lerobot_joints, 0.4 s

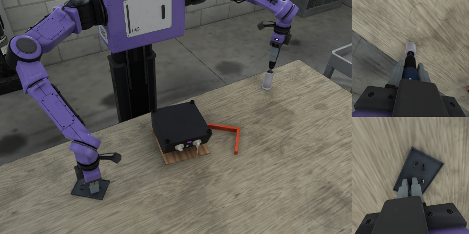R joints 93 56 52 80 -66 -66 135, 524 -407 20, 0 -5 -100, -100 7 -1, 11. L joints 126 112 56 116 -62 -117 78, 345 508 174, 0 -1 -100, 52 -86 0, 34. Torso joints 766. Base. Camera 1193 -460 919, -64 35 -68, 48 88 1
{"right_j1.pos": 92.9, "right_j2.pos": 55.6, "right_j3.pos": 52.3, "right_j4.pos": 80.2, "right_j5.pos": -66.2, "right_j6.pos": -66.5, "right_j7.pos": 134.9, "right_grip.pos": 11, "left_j1.pos": 125.9, "left_j2.pos": 112.0, "left_j3.pos": 55.7, "left_j4.pos": 116.2, "left_j5.pos": -62.0, "left_j6.pos": -117.2, "left_j7.pos": 78.1, "left_grip.pos": 36, "t1.pos": 766.5, "forward.pos": 0.0, "left.pos": 0.0, "turn_left.pos": 0.0}

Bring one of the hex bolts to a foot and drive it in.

{"right_j1.pos": 92.1, "right_j2.pos": 54.9, "right_j3.pos": 52.1, "right_j4.pos": 79.4, "right_j5.pos": -66.2, "right_j6.pos": -65.5, "right_j7.pos": 134.5, "right_grip.pos": 11, "left_j1.pos": 125.8, "left_j2.pos": 112.0, "left_j3.pos": 55.9, "left_j4.pos": 116.3, "left_j5.pos": -61.9, "left_j6.pos": -117.3, "left_j7.pos": 78.3, "left_grip.pos": 0, "t1.pos": 766.6, "forward.pos": 0.0, "left.pos": 0.0, "turn_left.pos": 0.0}
